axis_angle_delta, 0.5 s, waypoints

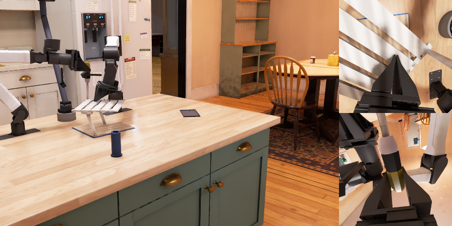R 182 32 290, 35 93 -13, -93 36 0, 27. L 249 23 148, -17 -20 -96, -91 40 8, 3. Camera 1772 -1031 548, -67 70 -25, 72 69 0

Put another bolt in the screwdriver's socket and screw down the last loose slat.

right position: 0.0 0.1 -0.3; rotation: -0.94 0.34 0.00 0.4; gripper: 1.7
left position: 0.0 0.0 0.0; rotation: -0.74 0.51 0.43 0.1; gripper: 0.3
